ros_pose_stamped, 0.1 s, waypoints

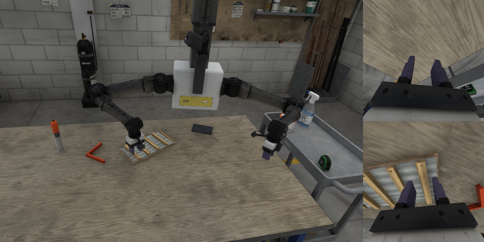R 338 -356 65, 0 0 -100, 67 -74 0, 39. L 465 371 169, 0 0 -100, -73 68 0, 39. Base. Camera 1412 -166 969, -84 5 -54, 2 100 6
right_pose: {position: {x: 0.3375, y: -0.3558, z: 0.0647}, orientation: {x: 0.934, y: 0.358, z: 0.000, w: 0.000}}
right_gripper: {position: 0.0392}
left_pose: {position: {x: 0.4651, y: 0.3708, z: 0.1688}, orientation: {x: -0.398, y: 0.917, z: -0.001, w: 0.002}}
left_gripper: {position: 0.0392}
base: {forward: 0.0000, left: 0.0000, turn_left: 0.000}

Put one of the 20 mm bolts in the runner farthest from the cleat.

right_pose: {position: {x: 0.3366, y: -0.3561, z: 0.0644}, orientation: {x: 0.934, y: 0.358, z: 0.004, w: 0.001}}
left_pose: {position: {x: 0.4651, y: 0.3708, z: 0.1689}, orientation: {x: -0.400, y: 0.916, z: 0.004, w: 0.003}}
base: {forward: -0.0035, left: -0.0011, turn_left: 0.002}
